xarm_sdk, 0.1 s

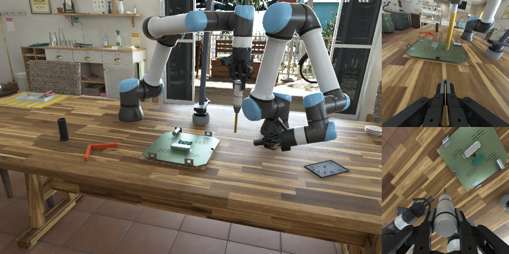R 367 240 1081, 1 -1 -100, -67 -74 0, 35. L 373 347 836, -9 -94 -34, -99 4 15, 2. Camera 1522 347 1338, -90 -24 -37, -26 96 1
right.set_servo_cartesian([366.6, 240.4, 1081.1, -179.9, -0.8, -42.3])
right.set_gripper_position(353)
left.set_servo_cartesian([373.4, 347.4, 836.0, 155.4, -68.4, -69.5])
left.set_gripper_position(17)

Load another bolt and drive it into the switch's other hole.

right.set_servo_cartesian([366.5, 240.4, 1082.2, -179.9, -0.8, -42.3])
right.set_gripper_position(228)
left.set_servo_cartesian([372.7, 307.8, 839.0, 159.1, -77.7, -71.6])
left.set_gripper_position(0)
